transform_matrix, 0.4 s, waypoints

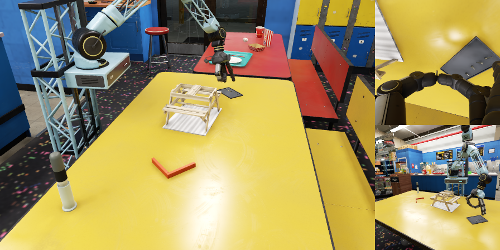R 703 337 96, 18 -35 -92, 35 89 -27, 0, tips 0 -13 158, 30 114 166, 0 9 160, -30 111 167. Base. Camera 729 -1325 729, -13 86 -49, 99 14 -1
matrix: -0.919 0.354 0.175 0.703 0.277 0.894 -0.352 0.337 -0.281 -0.275 -0.919 0.096; gripper: 0.000; thumb: 0.000 -0.013 0.158; index: 0.030 0.114 0.166; middle: 0.000 0.009 0.160; ring: -0.030 0.111 0.167
base: 0.000 0.000 0.000

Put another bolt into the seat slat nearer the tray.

matrix: -0.715 0.633 0.298 0.699 0.303 0.664 -0.684 0.253 -0.630 -0.399 -0.666 0.127; thumb: 0.000 -0.010 0.157; index: 0.030 0.111 0.168; middle: 0.000 0.007 0.159; ring: -0.030 0.111 0.168
